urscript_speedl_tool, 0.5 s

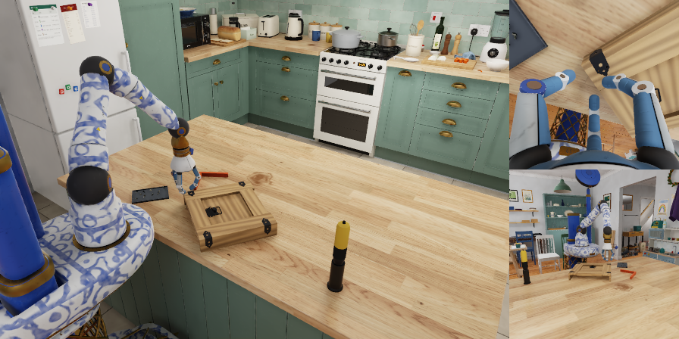R -268 776 1233, 0 100 0, 76 0 -65, 40, tips 0 -40 147, 19 11 143, -19 11 143. Base. Camera 868, 0 49 87, 100 0 0

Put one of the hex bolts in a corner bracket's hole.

speedl(in_tool([-0.004, -0.124, 0.009, 0.00, 0.00, -0.97]), a=5)
rq_move(172)
set_thumb([0.000, 0.059, -0.005])
set_index([-0.048, -0.026, -0.022])
set_middle([0.047, -0.028, -0.022])
set_base([0.000, 0.000, 0.000])
